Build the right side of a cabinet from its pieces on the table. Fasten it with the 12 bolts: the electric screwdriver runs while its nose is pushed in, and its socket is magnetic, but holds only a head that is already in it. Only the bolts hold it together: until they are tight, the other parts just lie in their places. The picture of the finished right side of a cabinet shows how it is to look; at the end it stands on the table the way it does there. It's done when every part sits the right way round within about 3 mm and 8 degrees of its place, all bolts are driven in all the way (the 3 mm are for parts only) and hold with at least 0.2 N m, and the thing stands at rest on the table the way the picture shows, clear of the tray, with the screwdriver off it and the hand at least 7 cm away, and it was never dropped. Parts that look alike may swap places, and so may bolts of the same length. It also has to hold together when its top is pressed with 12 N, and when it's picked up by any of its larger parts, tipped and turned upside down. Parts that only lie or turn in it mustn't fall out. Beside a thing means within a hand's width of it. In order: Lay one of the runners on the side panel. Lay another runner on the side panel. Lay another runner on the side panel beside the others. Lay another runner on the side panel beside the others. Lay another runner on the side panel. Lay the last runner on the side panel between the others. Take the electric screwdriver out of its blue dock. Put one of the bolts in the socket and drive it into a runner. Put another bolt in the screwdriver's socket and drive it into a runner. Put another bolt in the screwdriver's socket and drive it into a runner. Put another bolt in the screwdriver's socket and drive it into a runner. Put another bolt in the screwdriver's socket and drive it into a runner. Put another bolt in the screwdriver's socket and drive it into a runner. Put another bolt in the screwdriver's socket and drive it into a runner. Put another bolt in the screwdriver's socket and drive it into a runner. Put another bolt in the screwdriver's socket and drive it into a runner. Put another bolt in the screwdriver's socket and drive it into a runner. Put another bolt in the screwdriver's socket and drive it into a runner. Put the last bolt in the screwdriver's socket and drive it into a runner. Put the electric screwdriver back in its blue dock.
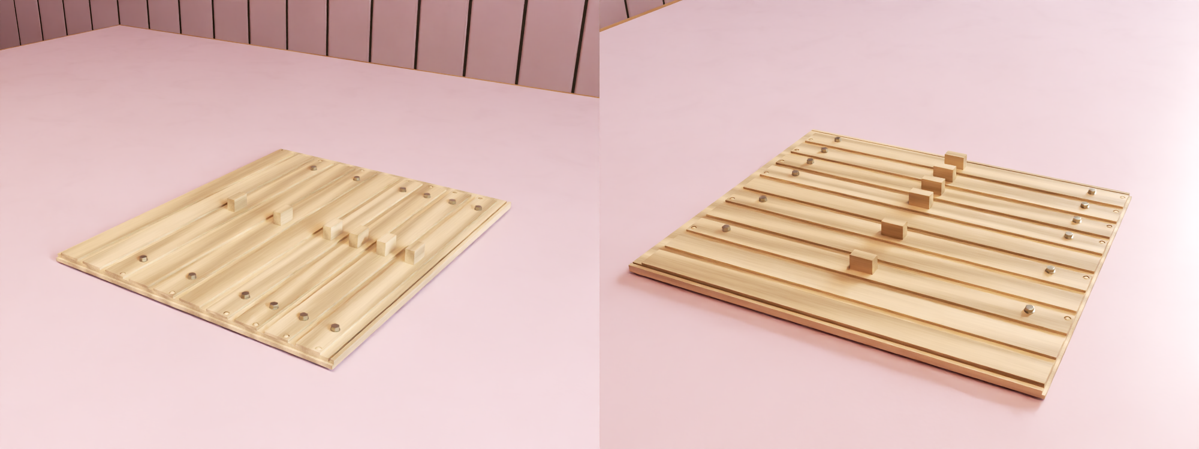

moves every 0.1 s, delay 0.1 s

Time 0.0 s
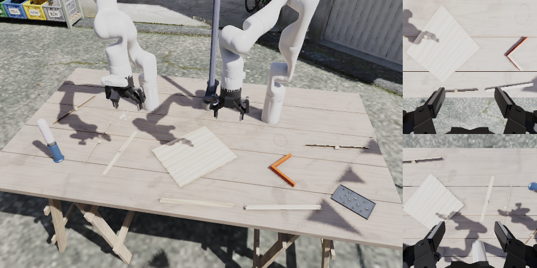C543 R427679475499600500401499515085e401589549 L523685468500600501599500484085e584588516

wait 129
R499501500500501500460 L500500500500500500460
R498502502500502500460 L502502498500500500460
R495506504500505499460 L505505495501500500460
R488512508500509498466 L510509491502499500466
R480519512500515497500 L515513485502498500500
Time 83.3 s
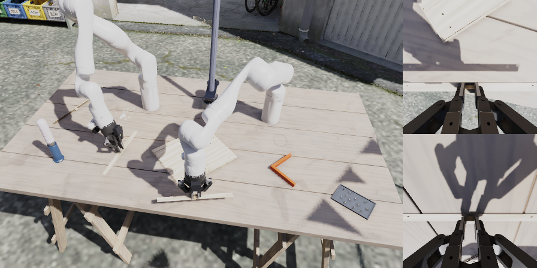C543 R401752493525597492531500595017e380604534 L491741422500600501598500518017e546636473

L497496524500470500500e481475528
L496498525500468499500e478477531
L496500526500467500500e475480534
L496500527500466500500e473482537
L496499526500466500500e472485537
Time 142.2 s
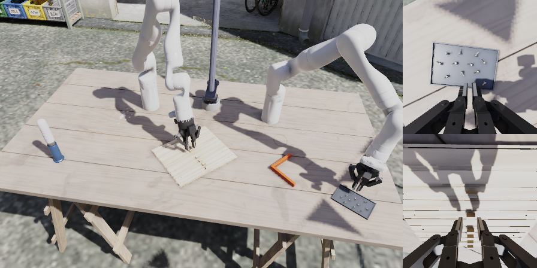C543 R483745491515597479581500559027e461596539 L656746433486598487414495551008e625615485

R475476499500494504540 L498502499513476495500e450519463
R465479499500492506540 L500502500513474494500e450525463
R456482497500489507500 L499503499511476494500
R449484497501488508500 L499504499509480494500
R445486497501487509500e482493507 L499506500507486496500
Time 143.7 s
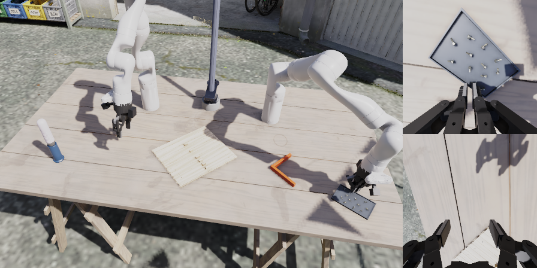C543 R407719487487598487523516596070e434585551 L655749433500600508400500500008e602629467

R445487497504488508500
R445488497504488508500
R446488497505487508500
R446487496505487508500
R446487496505487507500
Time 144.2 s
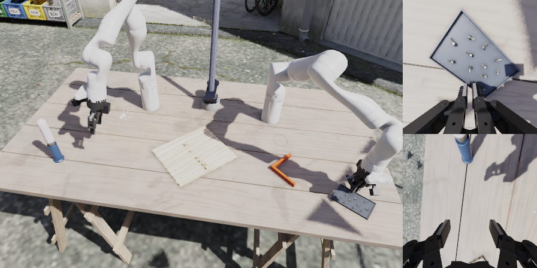C543 R378712486476597490498510600071e427586548 L655749433500600508400500500008e602629467

R448488497505488507500e490504488
R453488497505489507500
R461491498504491506500
R470492499503493504500
R482496499502496503500
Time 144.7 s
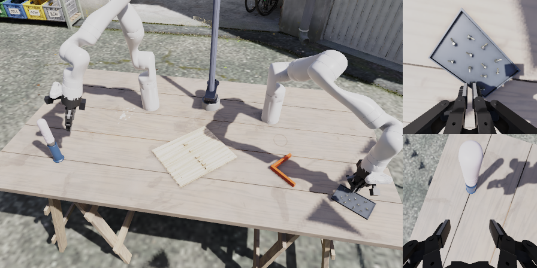C543 R356707484469595493478500598071e421588543 L655749433500600508400500500008e602629467

R491497500
R498499500500499501500
hold
hold
hold
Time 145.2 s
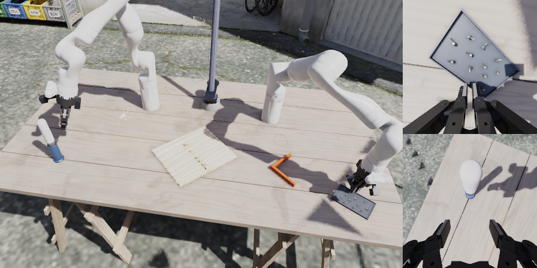C543 R353706484467594492476500597070e420588543 L655749433500600508400500500008e602629467

R500500500
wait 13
R498500500 L500501498
R496501499 L501501496
R490501498 L500503492
R484502496 L501504489
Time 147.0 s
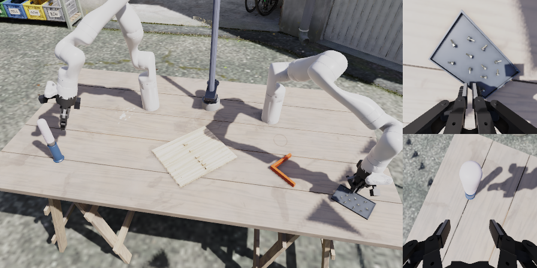C543 R352706484467594492476499597070e419588542 L655749432500600509400500500008e602630466

R477502496 L500506489
R475504495 L501506493
R475504496 L499507497
R477504495 L499506499
R479503495 L499504499
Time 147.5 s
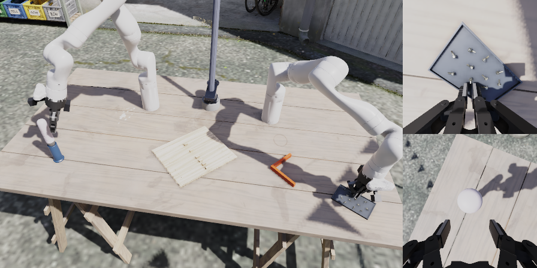C543 R340708482467594493476499597071e412591536 L655753428500600509400500500008e603634464

R483502495
R487502497 L499502500
R489502497
R492502499
R496501499
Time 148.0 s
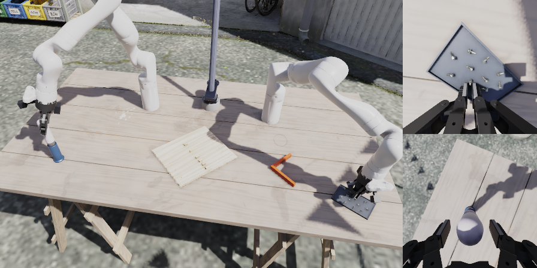C543 R332709480467594493476499597071e407594533 L655753428500600508400500500008e603633464

hold
hold
R500500500500500500460
R500499500500500500460
R500499500500500500460
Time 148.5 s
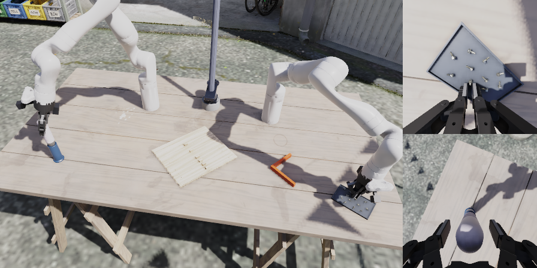C543 R332709480467594492476499597070e407594533 L655753428500600508400500500008e603633464

hold
R500500500500500500460
R500500500500500500490
R500500500500500500490
R500500500500500500490
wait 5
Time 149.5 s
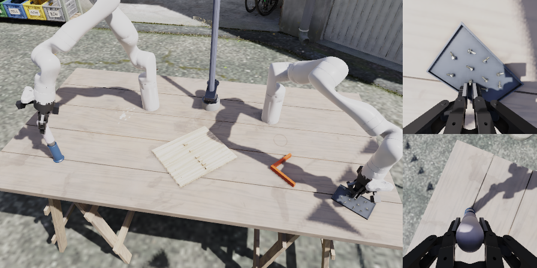C543 R332709480467594492476500597035e407594533 L655753428500600508400500500008e603633464

hold
R500498499
R500495499
R500490500
R499483500
R499479500
R499474500e507496506
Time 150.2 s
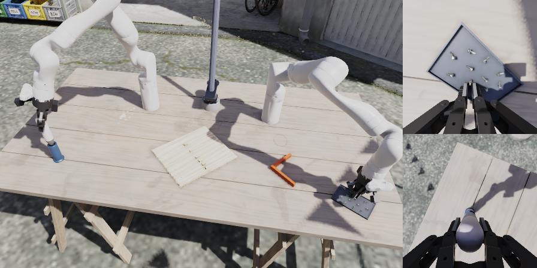C543 R332704480467594493476499597035e408593536 L655753428500600508400500500008e603633464

R499468500
R499461500
R500459500
R500461499
R499465499
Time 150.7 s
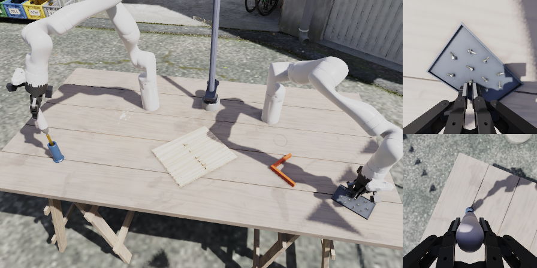C543 R331685480467594492476500597035e411589541 L655753428500600508400500500008e603633464

R499475500
R500484499
R501494499
hold
hold
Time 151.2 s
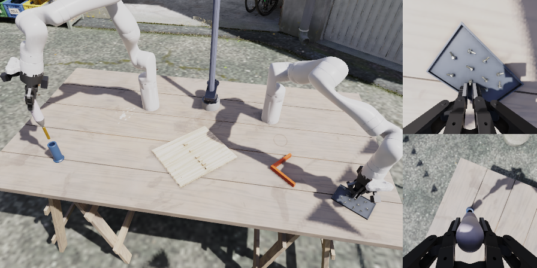C543 R331678480467594493476499597035e411589543 L655753428500600508400500500008e603633464

hold
hold
R500498500
hold
hold
R500499500
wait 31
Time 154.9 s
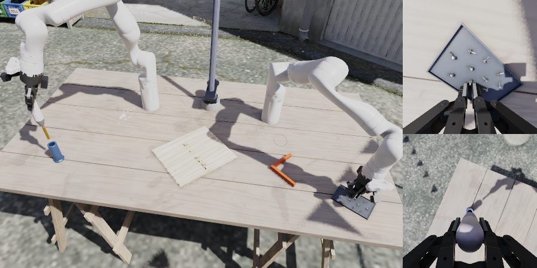C543 R331678480467594492476500597035e411589543 L655753428500600508400500500008e603633464

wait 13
L499502500500500500495
R502499499
R505500497
R513500491500498500500
R522500486500496500500 L500499500
R533501479500494501500
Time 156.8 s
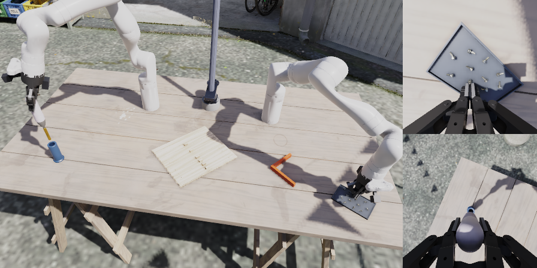C543 R335678477467594492475500597035e413589543 L655753428500600508400500500002e603633464

R540503476500493501500 L500502499
R546503474500491500500 L500501499
R548503476500491499500 L500499500
R550503477500491500500e516499500 L500494500
R551504479500491500500 L500488500
